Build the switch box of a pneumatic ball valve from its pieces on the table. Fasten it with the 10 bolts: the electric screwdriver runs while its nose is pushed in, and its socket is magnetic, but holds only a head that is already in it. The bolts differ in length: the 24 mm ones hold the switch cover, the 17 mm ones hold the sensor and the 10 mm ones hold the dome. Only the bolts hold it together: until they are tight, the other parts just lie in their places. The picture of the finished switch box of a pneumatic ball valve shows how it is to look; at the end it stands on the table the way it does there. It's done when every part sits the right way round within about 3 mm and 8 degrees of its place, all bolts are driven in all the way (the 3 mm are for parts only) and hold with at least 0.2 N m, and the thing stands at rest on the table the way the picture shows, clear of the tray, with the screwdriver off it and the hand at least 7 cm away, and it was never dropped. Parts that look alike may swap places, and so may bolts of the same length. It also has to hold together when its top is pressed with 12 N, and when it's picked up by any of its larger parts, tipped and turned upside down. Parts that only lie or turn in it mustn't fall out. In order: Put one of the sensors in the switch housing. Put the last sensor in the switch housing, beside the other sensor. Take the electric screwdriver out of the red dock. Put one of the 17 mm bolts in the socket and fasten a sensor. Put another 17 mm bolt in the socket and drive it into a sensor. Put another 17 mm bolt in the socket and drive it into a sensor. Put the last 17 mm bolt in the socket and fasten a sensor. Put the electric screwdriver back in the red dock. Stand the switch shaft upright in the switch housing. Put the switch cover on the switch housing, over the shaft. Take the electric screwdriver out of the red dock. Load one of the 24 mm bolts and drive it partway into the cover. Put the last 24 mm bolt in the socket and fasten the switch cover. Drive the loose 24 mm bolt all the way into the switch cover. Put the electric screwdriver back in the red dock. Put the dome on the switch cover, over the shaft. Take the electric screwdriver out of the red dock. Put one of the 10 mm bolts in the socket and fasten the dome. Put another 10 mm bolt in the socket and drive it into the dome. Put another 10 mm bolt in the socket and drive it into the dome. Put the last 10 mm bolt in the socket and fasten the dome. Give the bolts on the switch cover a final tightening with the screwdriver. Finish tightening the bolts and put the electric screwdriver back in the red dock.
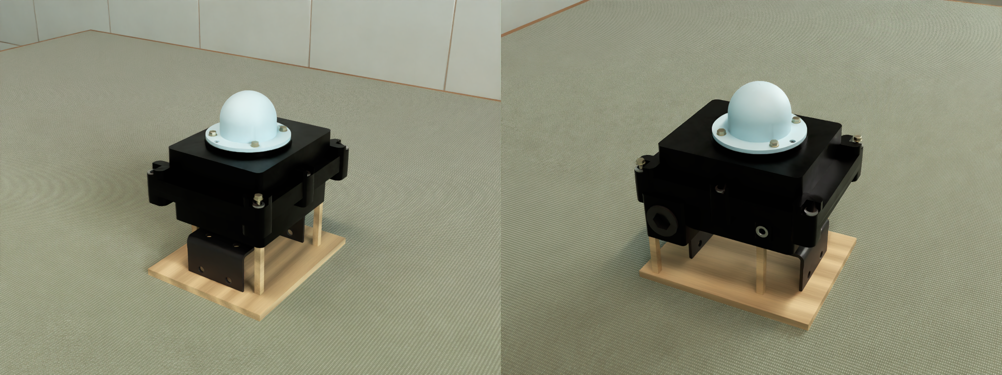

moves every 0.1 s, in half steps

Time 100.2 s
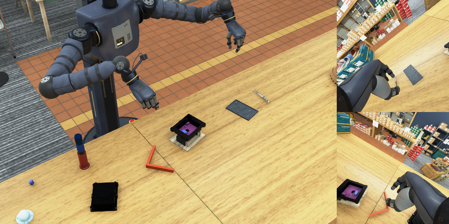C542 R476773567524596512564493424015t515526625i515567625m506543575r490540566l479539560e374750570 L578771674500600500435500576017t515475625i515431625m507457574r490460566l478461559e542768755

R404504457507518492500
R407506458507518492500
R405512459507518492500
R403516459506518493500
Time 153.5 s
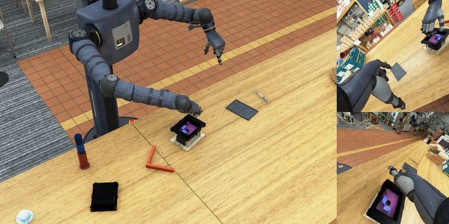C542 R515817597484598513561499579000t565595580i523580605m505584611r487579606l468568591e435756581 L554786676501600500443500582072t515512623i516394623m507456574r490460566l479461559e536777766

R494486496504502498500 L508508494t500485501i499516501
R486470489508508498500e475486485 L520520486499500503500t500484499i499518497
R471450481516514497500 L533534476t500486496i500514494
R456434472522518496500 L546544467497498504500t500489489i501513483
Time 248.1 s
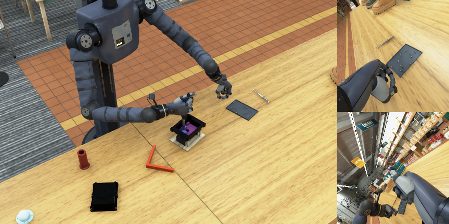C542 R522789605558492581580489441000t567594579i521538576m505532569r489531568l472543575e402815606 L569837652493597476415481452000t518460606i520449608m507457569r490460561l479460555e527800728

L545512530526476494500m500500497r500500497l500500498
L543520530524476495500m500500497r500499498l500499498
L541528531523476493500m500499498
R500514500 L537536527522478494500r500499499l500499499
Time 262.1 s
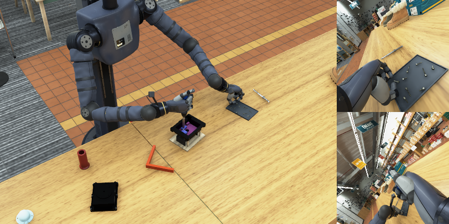C542 R522785604558490581580490441000t570592579i521538576m505531568r489530567l472541575e401814604 L589849659521598493418513445006t517468606i518438608m507457574r490460566l479461560e527799724

hold
hold
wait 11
L500500500
L499506498
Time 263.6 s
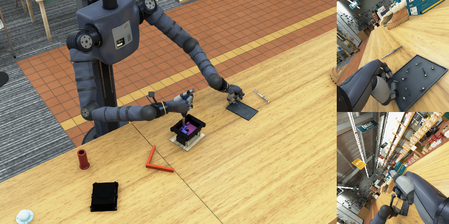C542 R522785604558490581580490441000t570592580i521538576m505531568r489530567l472541575e401814604 L589849659521598493418513445006t517468606i518438608m507457574r490460566l479461560e527799724

L501510497499500498500
L501514497
L501510497
L500506500
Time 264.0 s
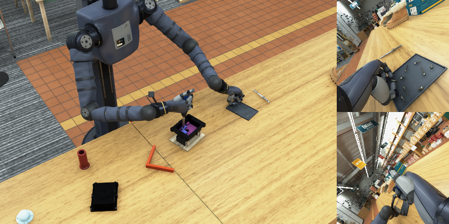C542 R522785604558490581580490441000t570592579i521538576m505531568r489530567l472541575e401814604 L589851659521597493418514445005t517467605i518438608m507457574r490460566l479461560e527799723

hold
Lt500499502i500503500
Lt500496501i500505500
hold
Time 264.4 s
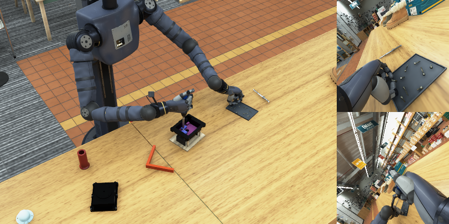C542 R521785604558490581580490441000t570592580i521538576m505531568r489530567l472541575e401814604 L589851658521597492418514445001t517465606i518441608m507457574r490460566l479461560e527799723

hold
Lt500499501
Lt500502500i500502499
Lt501500499i501505498m500500497r500500498l500500498
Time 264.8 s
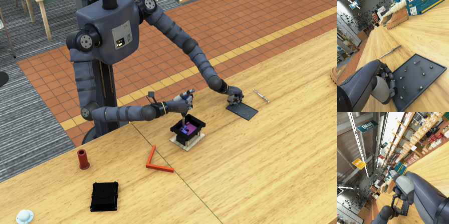C542 R522785604558490581580490441000t570592580i521538576m505531568r489530567l472541575e401814604 L589852659521597492418514445000t517463605i519444608m507457574r490460566l479461560e527799723

Lt501498498i501506497r500500497
L500500500m500500497l501500497
Lt500497500m500500497r500500497
Li500503500m500500497r500500497l501499498
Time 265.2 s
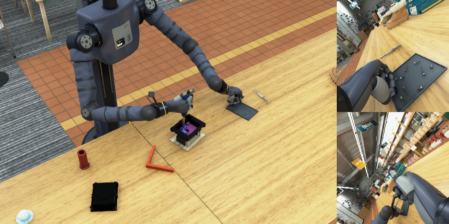C542 R522785604558490581580490441000t570592580i521538576m505531568r489530567l472541575e401814604 L589852659521597493418514445000t518461604i519448606m507457570r490460562l479461556e527800723

Lm500500497l500500498
Lt500497499i501504499m500500497r500500497l500500498
Lt500497499m500500497l500500498
Lt500498500i500502500m500500497r500499497l500500498
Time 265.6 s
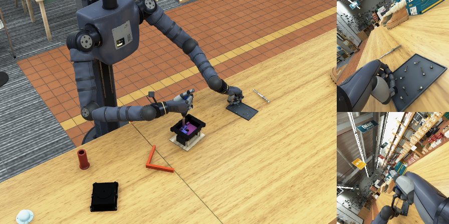C542 R522785604558490581580490441000t570592580i521538576m505531568r489530567l472541575e401814604 L589852659521597493418514445000t518461605i520448607m507457566r490460559l479460554e527799722

L499504503t500499500i500501500m500499499r500499499l500499499
L498506505501500502500t500497499i500502499
Lt500496498i501504497m500499500r499499500l500499499
Lm500499499r499499499
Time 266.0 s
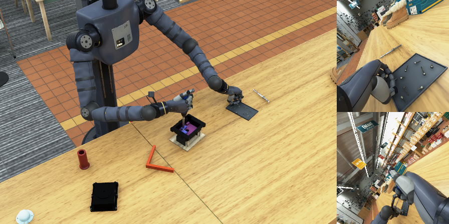C542 R522785604558490581580490441000t570592580i521538576m505531568r489530567l472541575e401814604 L589852659521598493418513445000t518461605i519448607m507456565r490458558l479459553e527799723

Lt500495498i501505498m500499498
Lr500499498l500499499
Ll500499499
Lm500500499
hold
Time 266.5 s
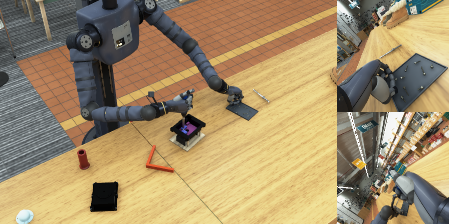C542 R522785604558490581580490441000t570592579i521538576m505531568r489530567l472541575e401814604 L589852659521598493418513445000t518461605i520448607m507455563r490457556l478458551e527799723

hold
L501500502
L501492502
L499486503
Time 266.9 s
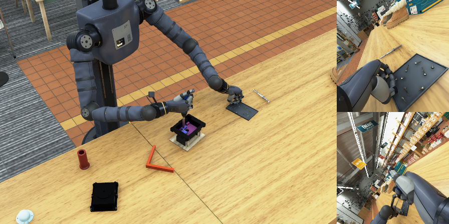C542 R522785604558490581580490441000t570592580i521538576m505531568r489530567l472541575e401814604 L589851659520598493418513445000t518461606i520449608m507455563r490457556l478458551e527799723

L498482501
L500478500
L502478499
L500488500
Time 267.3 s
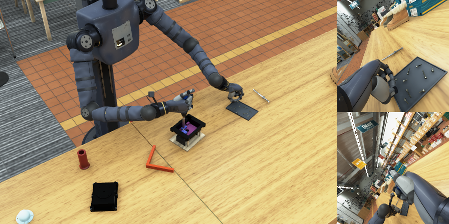C542 R522785604558490581580490441000t570592579i521538576m505531568r489530567l472541575e401814604 L589847659521598493418513445000t518461606i520449608m507455563r490457556l478458551e528798724

hold
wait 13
Lt501495497
hold
hold
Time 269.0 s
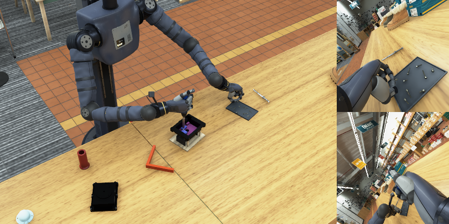C542 R522785604558490581580490441000t570592580i521538576m505531568r489530567l472541575e401814604 L589847659521598493418513445000t518461606i520449608m507455563r490457556l478458551e528798724

hold
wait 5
Li500504498
hold
hold
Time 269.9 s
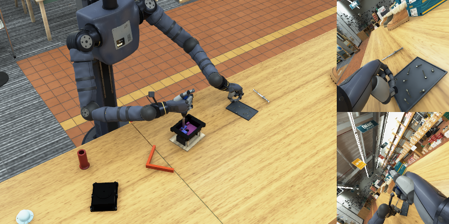C542 R522785604558490581580490441000t570592580i521538576m505531568r489530567l472541575e401814604 L589847659521598493418513445000t518461606i519449608m507455563r490457556l478458551e528798724

hold
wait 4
R500494500 L500492500498502501500
R501486502500498500500 L497478499496504502500
R502480504502494499500 L493466499490508502500
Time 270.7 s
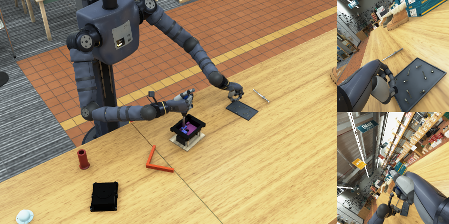C542 R522784604557490581581490442000t570592580i521538576m505531568r489530567l472541575e402814604 L589845659520598491417512446000t518461606i519449608m507455563r490457556l478458551e528798725

R504476505504492498500 L485462496481514507500
R507474506505492497500 L480462494476520509500
R511472510507488497500 L474466492474522510500
R514472511509486496500 L472470491474522510500e503496554
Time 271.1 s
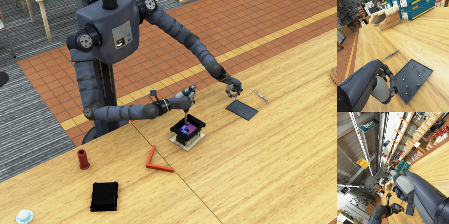C542 R523778606551484584584491447000t570592579i521538576m505531568r489530567l472541575e406813603 L585837657512596473410499457000t518461606i519449608m507455563r490457556l478458551e529798735

R517472512509484496500 L470476492475524512500
R519474513509484496500 L470480492473524513500
R522474514509484496500 L468486493472524511500
R522476514511484495500 L470488492472522511500
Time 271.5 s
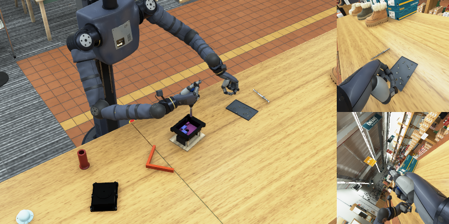C542 R527772609540476588590492457000t570592579i521538576m505531568r489530567l472541575e415811604 L577832654498589454404485475000t518461606i519449608m507455563r490457556l478458551e528798746

R522476514511484495500 L472490491472522511500
R520478515511484495500 L473490489472524511500
R521480517509482496500 L472490487472524511500
R522482518509482496500 L473490486472522511500
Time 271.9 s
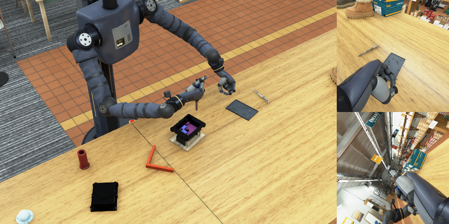C542 R531768612527467590594491468000t570592579i521538576m505531568r489530567l472541575e424808606 L570829651481577438404474496000t518461606i519449608m507455563r490457556l478458551e526799755

R522480518510484493500 L474492488472522511500
R522482518511484495500 L474494488474524510500
R525484519511484495500 L471494485474524510500
R525486521511484495500 L470492483472524511500
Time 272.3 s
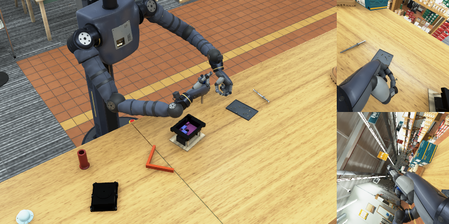C542 R536764616514458589597489480000t570592579i521538576m505531568r489530567l472541575e434804609 L564828647464561429407468519000t518461606i519449608m507455563r490457556l478458551e524799759

R525488521509484496500 L470492483472524511500
R524490522508484494500 L469492481472522511500
R523496525508484494500e538474511 L467492478472522511500
R518502525507488497500 L470488474472522511500
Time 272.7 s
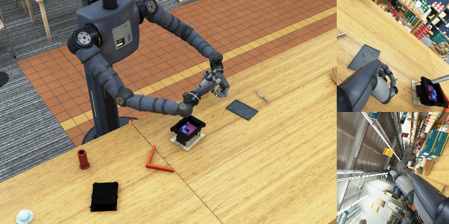C542 R541762621501451587599486491000t570592580i521538576m505531568r489530567l472541575e444798613 L556825643447542426415467542000t518461606i519449608m507455563r490457556l478458551e523801760

R514508520505492497500e520484504 L472486473472524511500
R508510516504494498500 L471486472476522509500
R503512512502496499500 L473486471479518508500
R501510511e503496501 L476484472487512506500
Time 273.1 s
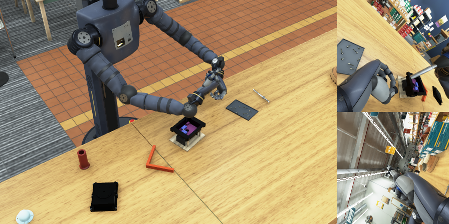C542 R543764624496447585599486496000t570592579i521538576m505531568r489530567l472541575e447796614 L550822637433524430426470560000t518461606i519449608m507455563r490457556l478458551e520806753

L480482472
L483484477
L490492489
hold
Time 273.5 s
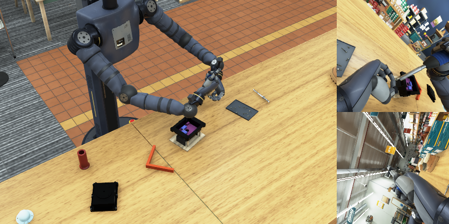C542 R543765625496447585599485496000t570592579i521538576m505531568r489530567l472541575e447796614 L547819632432522431427471562000t518461606i519449608m507455563r490457556l478458551e520806750

hold
hold
hold
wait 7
Li501503498
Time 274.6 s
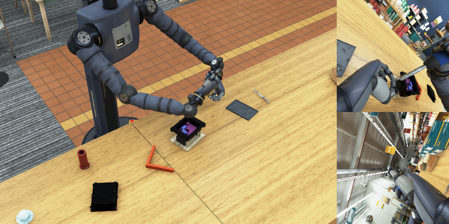C542 R543765625496447585599485496000t570592579i521538576m505531568r489530567l472541575e447796614 L547819632432522431427471562000t518461606i519449608m507455563r490457556l478458551e520806750

hold
Lt500494497
hold
hold
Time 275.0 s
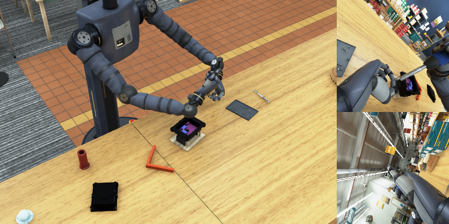C542 R543765625496447585599485496000t570592579i521538576m505531568r489530567l472541575e447796614 L547819632432522431427471562000t518461606i520448608m507455563r490457556l478458551e520806750

Li500504498
hold
hold
L498498501498500501500
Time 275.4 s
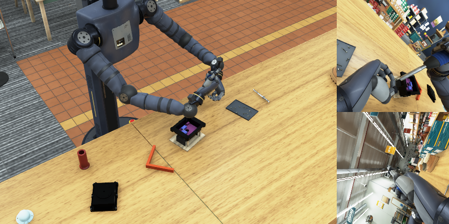C542 R543765625496447585599485496000t570592579i521538576m505531568r489530567l472541575e447796614 L547819632432522431427471562000t518461606i519448608m507455563r490457556l478458551e520806750

L498498501494498501500
L496498502490498502500
L495496503488498503500
L495494503486496504500
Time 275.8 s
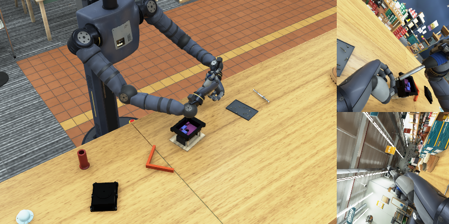C542 R543765625496447585599485496000t570592579i521538576m505531568r489530567l472541575e447796614 L547818632432517428427474563000t518461606i519448608m507455563r490457556l478458551e518808750

L495496503488496503500
L497496504491496504500
hold
hold
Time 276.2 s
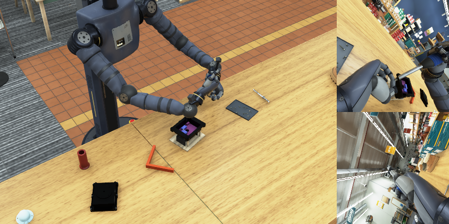C542 R543765625496447585599485496000t570592579i521538576m505531568r489530567l472541575e447796614 L546817633434510426426476563000t518461606i519448608m507455563r490457556l478458551e515811750

hold
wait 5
Lt501495496
hold
hold
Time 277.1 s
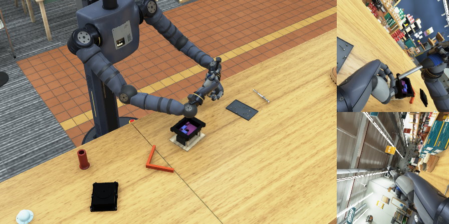C542 R543765625496447585599485496000t570592579i521538576m505531568r489530567l472541575e447796614 L546817633434510426426476563000t518461606i519448608m507455563r490457556l478458551e515811750

hold
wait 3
L498496501499498498500
L496492497499496498500
L496492497499496498500
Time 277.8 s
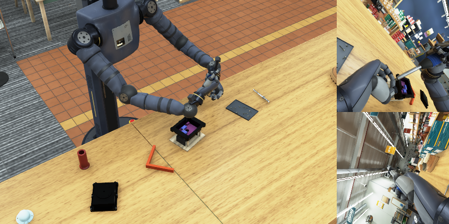C542 R543765625496447585599485496000t570592579i521538576m505531568r489530567l472541575e447796614 L546816632435510425425476562000t518461606i519448607m507455563r490457556l478458551e515811751

hold
hold
L500500500
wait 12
L500502500499498498500
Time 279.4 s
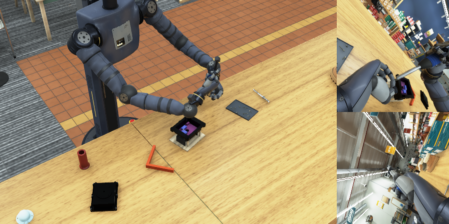C542 R543765625496447585599485496000t570592579i521538576m505531568r489530567l472541575e447796614 L546816632436511424424477561000t518461606i519448607m507455563r490457556l478458551e515811751

L503502501501496497500
hold
hold
L498500501
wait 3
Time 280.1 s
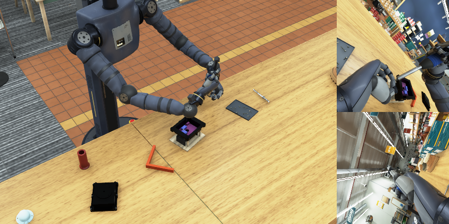C542 R543765625496447585599485496000t570592579i521538576m505531568r489530567l472541575e447796614 L546817632437512423423477560000t518461606i519448607m507455563r490457556l478458551e514811752

Li501503499
hold
hold
Li500504498
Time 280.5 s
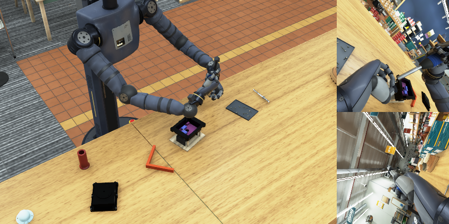C542 R543765625496447585599485496000t570592579i521538576m505531568r489530567l472541575e447796614 L546817632437512423423477560000t518459604i520448608m507455563r490457556l478458551e514811752

L500500500t500497500i500505496
hold
Li501505497
Lt500497499
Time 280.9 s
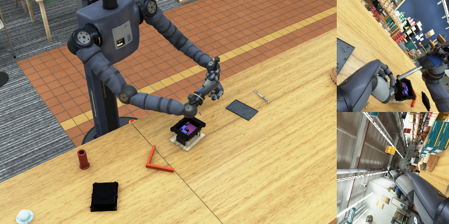C542 R543765625496447585599485496000t570592579i521538576m505531568r489530567l472541575e447796614 L546817632437512423423477560000t518459605i519449607m507455563r490457556l478458551e514811751

hold
Lt500496498
Li501505497
L497498499
L497496499499498498500
L499494498
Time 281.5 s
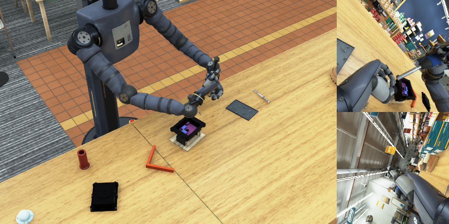C542 R543765625496447585599485496000t570592579i521538576m505531568r489530567l472541575e447796614 L546816632438512423422478559000t518459605i519450607m507455563r490457556l478458551e514811752

hold
hold
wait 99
L498496501
L499482503
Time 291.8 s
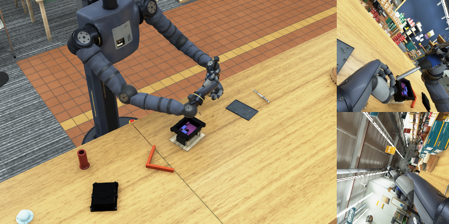C542 R543765625496447585599485496000t570592579i521538576m505531568r489530567l472541575e447796614 L546815632438512423422478559000t518459605i519450607m507455563r490457556l478458551e515811752

L501468502e519482513
L495470504507498497500
L488478508515496491500
Rr500501495 L485504511524494486500
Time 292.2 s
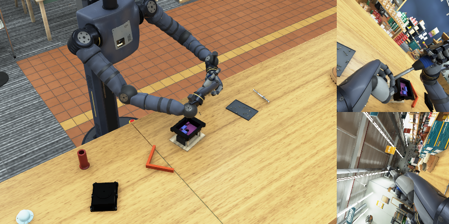C542 R543765625496448585599486496000t570593579i521538576m505531568r489530566l472541575e447796614 L545811633440521423420477555000t518459605i519450607m507455563r490457556l478458551e520805756

L485520509530492484500
L488526508532492483500
L492528506532492483500
L491528504532492483500t500498499i500501498m500500502r500500502l501501501
